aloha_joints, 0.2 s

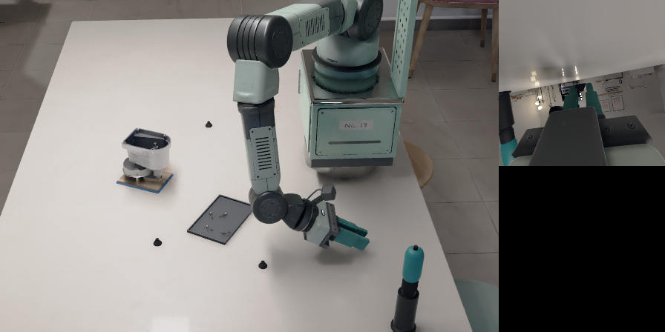R joints -52 74 12 100 48 57 15, 10 360 34, -89 1 -46, -2 -100 1, 18. Camera 282 1589 1091, -3 -82 -57, -100 4 -1
[-0.899, 1.285, 0.218, 1.745, 0.834, 0.999, 0.267, 0.19]

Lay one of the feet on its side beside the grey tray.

[-0.936, 1.159, 0.149, 1.822, 0.835, 0.875, 0.333, 0.15]
